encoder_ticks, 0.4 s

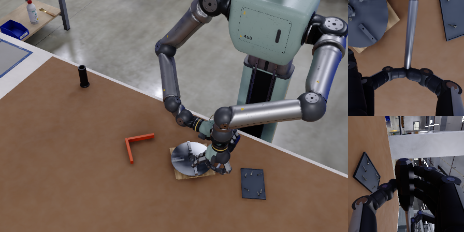R joints 9 37 -45 97 -38 31 15, 386 29 134, 7 100 0, -2 0 100, 23, tips 0 -22 145, 23 19 146, 0 19 146, -23 18 147. L joints 81 12 -95 76 -81 -7 63, 554 32 132, 0 0 -100, 2 100 0, 0, tips 0 9 129, 23 -91 139, 0 -5 131, -23 -86 141. Torso joints 791. Base. Camera 1499 332 1477, -61 -32 -73, -48 88 2
2148,2472,1535,3147,1621,2406,2222,23,0,-22,145,23,19,146,0,19,146,-23,18,147,2973,2180,965,2911,1129,1970,2761,0,0,9,129,23,-91,139,0,-5,131,-23,-86,141,791,0,0,2048

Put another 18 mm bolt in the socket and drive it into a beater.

2150,2472,1535,3144,1622,2407,2222,8,0,5,132,23,4,140,0,5,141,-23,4,142,2973,2174,963,2897,1131,1973,2752,0,0,8,128,23,-96,135,0,-3,129,-23,-92,137,791,0,0,2048
